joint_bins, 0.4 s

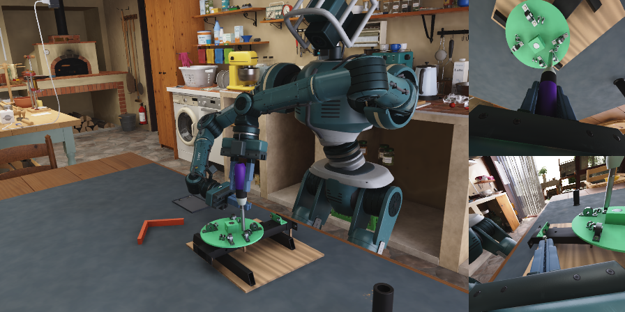R joints 48 48 -84 88 -26 58 -113, 364 -71 94, -26 95 -19, 96 26 0, 2. L joints 107 19 -109 99 -96 79 -77, 496 64 229, 32 14 -94, -40 92 0, 29. Torso joints 401. Base. Camera 1094 800 584, -60 -75 -28, -77 63 -5

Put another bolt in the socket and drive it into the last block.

128 128 128 128 128 128 128 0 130 128 130 128 130 130 127 0 128 128 128 128
